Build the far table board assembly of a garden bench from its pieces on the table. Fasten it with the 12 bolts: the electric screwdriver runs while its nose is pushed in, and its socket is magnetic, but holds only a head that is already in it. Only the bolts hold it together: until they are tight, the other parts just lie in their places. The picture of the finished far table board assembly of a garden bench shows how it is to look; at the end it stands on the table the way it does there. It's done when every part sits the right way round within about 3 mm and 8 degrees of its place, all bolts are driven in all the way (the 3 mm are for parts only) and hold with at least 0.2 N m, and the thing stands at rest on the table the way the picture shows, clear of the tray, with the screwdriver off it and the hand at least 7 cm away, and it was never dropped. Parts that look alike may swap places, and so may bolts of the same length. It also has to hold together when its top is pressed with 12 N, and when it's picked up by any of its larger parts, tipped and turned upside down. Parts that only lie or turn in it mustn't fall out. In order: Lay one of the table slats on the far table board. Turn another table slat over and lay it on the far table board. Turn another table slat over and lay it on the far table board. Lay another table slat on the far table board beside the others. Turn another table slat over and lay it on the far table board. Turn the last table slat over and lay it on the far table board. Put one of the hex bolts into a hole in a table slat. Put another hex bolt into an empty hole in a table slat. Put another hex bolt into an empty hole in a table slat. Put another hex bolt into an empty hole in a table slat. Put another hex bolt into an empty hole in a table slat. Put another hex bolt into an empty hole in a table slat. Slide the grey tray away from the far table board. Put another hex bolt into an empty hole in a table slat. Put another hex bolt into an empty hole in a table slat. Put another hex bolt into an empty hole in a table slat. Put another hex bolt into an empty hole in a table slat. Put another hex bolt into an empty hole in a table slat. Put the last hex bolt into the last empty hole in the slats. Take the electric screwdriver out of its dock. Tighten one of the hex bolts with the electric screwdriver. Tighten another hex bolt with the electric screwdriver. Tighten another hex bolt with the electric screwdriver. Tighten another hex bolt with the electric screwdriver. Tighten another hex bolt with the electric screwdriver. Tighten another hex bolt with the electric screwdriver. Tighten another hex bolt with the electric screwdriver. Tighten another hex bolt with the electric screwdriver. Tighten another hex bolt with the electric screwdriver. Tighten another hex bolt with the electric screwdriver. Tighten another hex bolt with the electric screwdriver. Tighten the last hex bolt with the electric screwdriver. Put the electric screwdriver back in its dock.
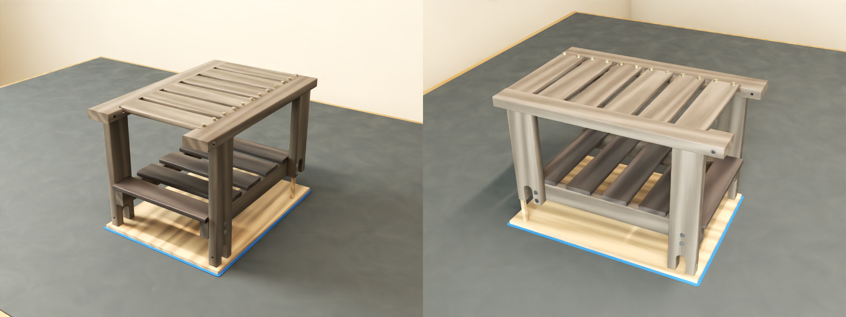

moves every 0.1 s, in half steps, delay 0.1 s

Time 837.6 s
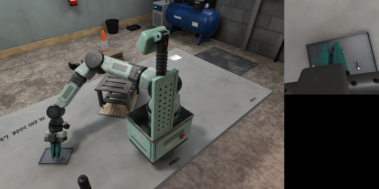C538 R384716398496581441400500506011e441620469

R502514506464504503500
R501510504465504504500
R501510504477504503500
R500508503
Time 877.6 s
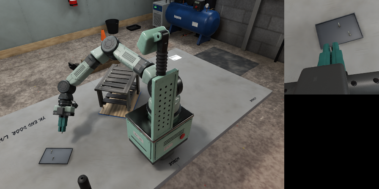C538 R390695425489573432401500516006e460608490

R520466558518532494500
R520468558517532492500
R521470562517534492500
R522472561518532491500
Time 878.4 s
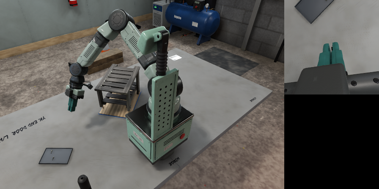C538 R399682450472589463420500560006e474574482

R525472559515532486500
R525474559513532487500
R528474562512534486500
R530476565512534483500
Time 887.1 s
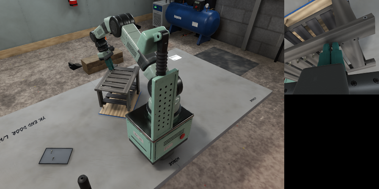C538 R444669536529595485547499588006e473580486

hold
hold
hold
hold
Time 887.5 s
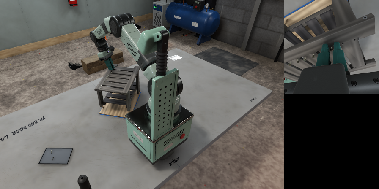C538 R444669536529595485547499588011e473580486

R498494501
R498482501
R494472492
R484468472
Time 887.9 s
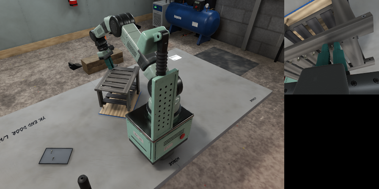C538 R444667536529595485547499588011e473579486

R471472449500494503500
R460480425502486506500
R454488417505478509500
R445494413505470514500
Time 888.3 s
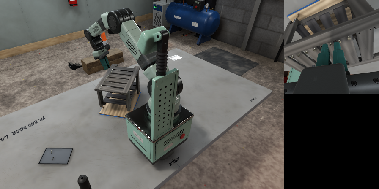C538 R438662524527596488541500591011e473573480

R449500421504466515500
R454506427504466515500
R455510431502464516500
R458512436502464516500
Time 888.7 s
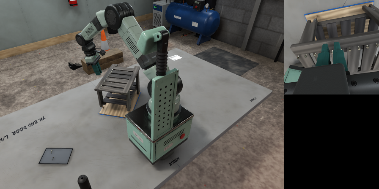C538 R427663508519598497518500598011e472564470

R462512441501464517500
R459514438499464516500
R458512436498464517500
R459512433498466517500
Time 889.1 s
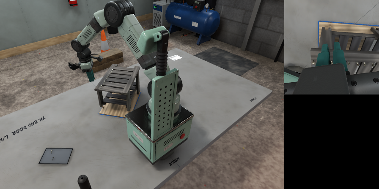C538 R419665495508600501492500600011e473560465

R461514434498466517500
R461516434497464515500
R460518432494464515500
R461518434492464516500
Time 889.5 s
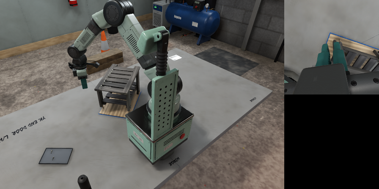C538 R411669482496600499467500594011e473559462

R461520434491464515500
R463522435493466513500
R463526435491466515500
R467526434490464513500
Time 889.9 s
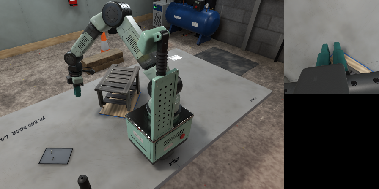C538 R403673468487599491444500583011e471561463

R469528433489464511500
R466530433489464511500
R466532433487464513500
R467532434486464511500
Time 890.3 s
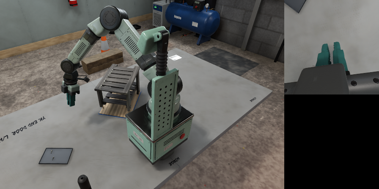C538 R396679454483596479425500566011e467567467

R468530439487466510500
R469532438486466508500
R470534435486464508500
R470536435485464507500
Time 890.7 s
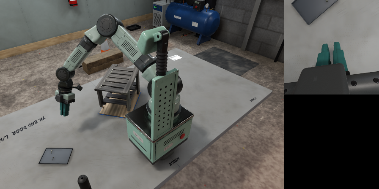C538 R389686441484593466410501544011e461577473

R469534438484466505500
R471536439484466505500
R471540439484464505500
R469542438484464502500
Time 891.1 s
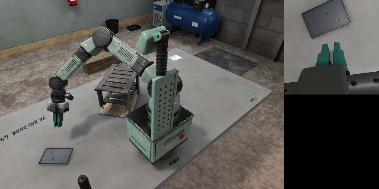C538 R383693428491587452402501520011e453593476

R469548433484468502500
R469558433487472503500
R474562444491480502500
R480562455494488499500
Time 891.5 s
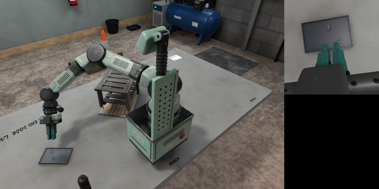C538 R376704414502582443400500497011e443613472

R486556473497494500500
R492546483
R497530492
R499512498
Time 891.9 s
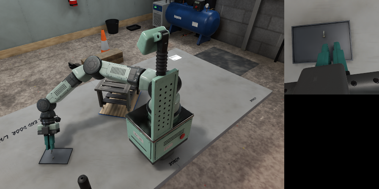C538 R374715409505581441400501493011e438625465

hold
hold
hold
hold
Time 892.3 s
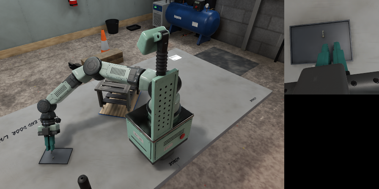C538 R374716409504581441400500493011e438626464

hold
hold
hold
hold
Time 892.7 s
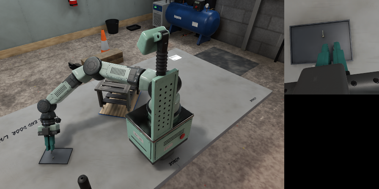C538 R374716409504581441400500493011e438626464

hold
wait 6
R499502498494500499500
R497508500482502499500
R497512502469502499500
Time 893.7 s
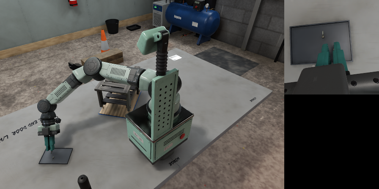C538 R374716408505579439400501493011e438627465

R496512505463502498500
R496512505469502499500
R498510501482502499500
R500508500
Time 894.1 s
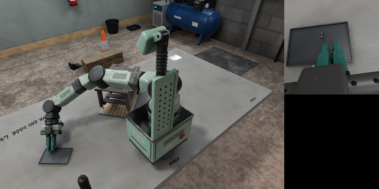C538 R373719409504563423400500495011e441641468

hold
R500502500501500502489
hold
hold
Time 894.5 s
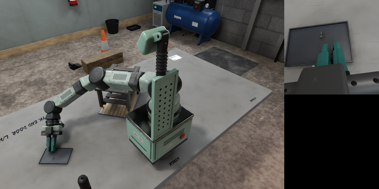C538 R373719409504563422400500495008e441643468

hold
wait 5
Re495492494
hold
hold
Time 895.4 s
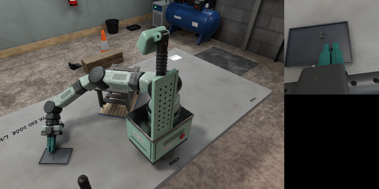C538 R373719409504563422400500495006e441643467

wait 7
R501498502
R502486503
R505470506
R508450517502502499500
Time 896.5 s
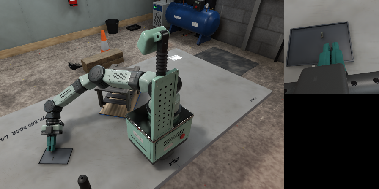C538 R373717410504563422400500495006e441641468

R514436532504506499500
R522426551507514499500
R528428562512522499500
R530436568516528498500
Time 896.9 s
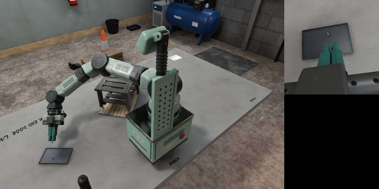C538 R377704417498566425400500502006e446628477

R529448566518530497500
R527458565519532495500
R525462562519532495500
R525466562519532495500
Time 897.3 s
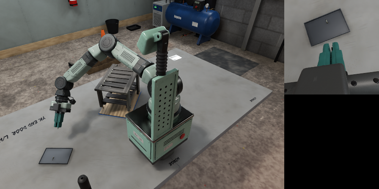C538 R383694431484575436403500525006e457607487

R526470563518532494500
R526470563517532492500
R530468565517534489500
R532470564517534489500
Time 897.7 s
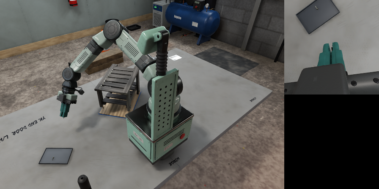C538 R388687444474583451412500547006e465589486

R531470562517532489500
R529472564516532488500
R527470565515532486500
R531472567515532486500
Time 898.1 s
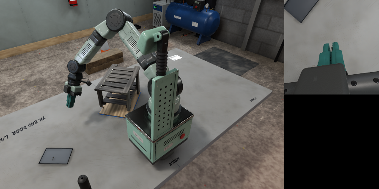C538 R395681458472590468426500567006e471574480

R533474566513532485500
R533476563512532486500
R533474563511534484500
R535476564509534483500
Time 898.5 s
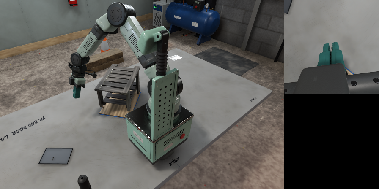C538 R402675471475595483443500582006e475564472

R534478567511532481500
R536480566509532483500
R537480565508534481500
R535482561505532481500
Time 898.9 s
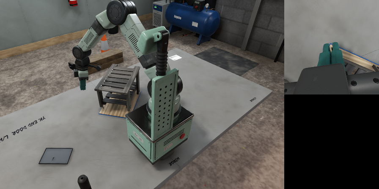C538 R409670485484599494465500594006e476560467

R536482563505532481500
R536482563505532481500
R540484565502534480500
R540488565502534480500
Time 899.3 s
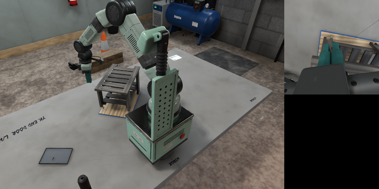C538 R416666498498600500488500599006e475559465

R542492564500534480500
R538492559500532480500
R538490559498532481500
R537490560498532481500
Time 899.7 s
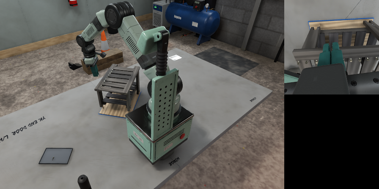C538 R425664510512599498512500599006e473563469

R537492567495532481500
R542494574495532481500
R547498577494532482500
R547502580495526486500
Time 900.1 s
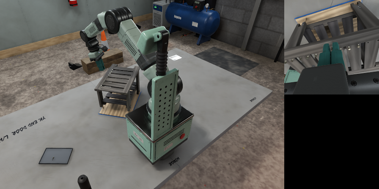C538 R433662525524597491535500594006e471570476

R540506575497518490500
R536510566498512494500
R527514548499506496500
R519518531
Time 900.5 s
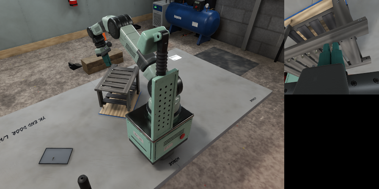C538 R441664539528595485546500589006e471581486

R512520516
R506512508
hold
hold
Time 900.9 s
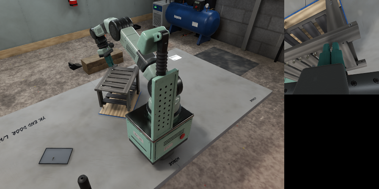C538 R443667543529595485547500588006e471585489

R500500500500502500500
hold
hold
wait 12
R503502498
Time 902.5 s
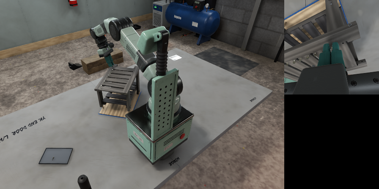C538 R443667543529595485547500588006e471585489

R508504497
R510504497
R510506497
R508508497
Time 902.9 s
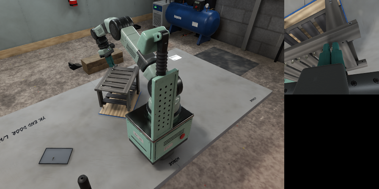C538 R445668542529595485547500588006e472584489

R504508499
R500506500
R500506500
R500506500
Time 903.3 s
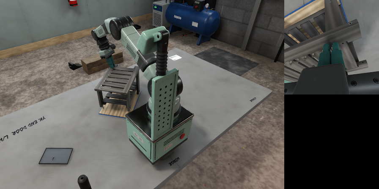C538 R446669542529595485547500588006e472584489

R500504500
hold
hold
hold
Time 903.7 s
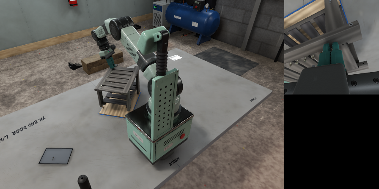C538 R446670542529595485547500588006e472584489

hold
hold
hold
hold
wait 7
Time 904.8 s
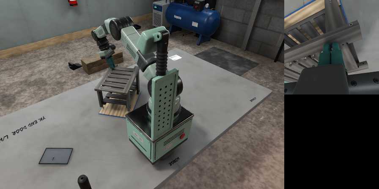C538 R446670542529595485547500588006e472584489

hold
hold
hold
hold
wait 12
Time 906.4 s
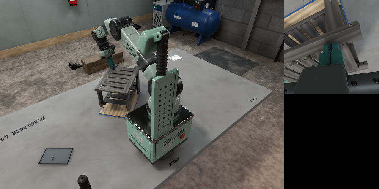C538 R446670542529595485547500588006e472584489

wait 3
R500500500500500500514
R500500500500500500505
hold
hold
R500496500
R497482500
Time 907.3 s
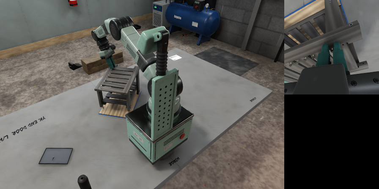C538 R446670542529595485547500588011e472584489

R495466496
R488452481500498503500
R481450459500494503500
R469462433501488504500
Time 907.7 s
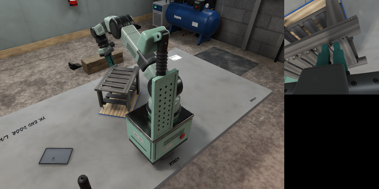C538 R445664540528595485547500588011e473581487

R459478415503480508500
R457490412506474511500
R455496413505468514500
R456504417504466515500
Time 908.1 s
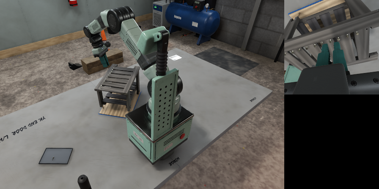C538 R437658525525596491535500594011e473569476

R461510427502466516500
R461512424502464516500
R465514429501466517500
R462518425501464517500
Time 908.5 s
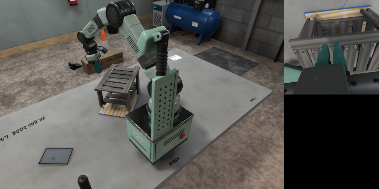C538 R429660509516599498511500599011e475560467

R462520428499464518500
R460522425498464517500
R461524424497466515500
R461524424497466515500
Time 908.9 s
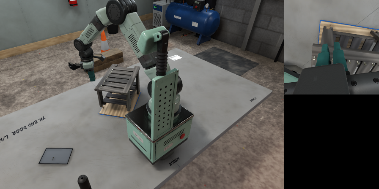C538 R421664493503600500485500599011e476557462

R462524425495464516500
R465528426492464516500
R468530426492466516500
R467532425492466516500
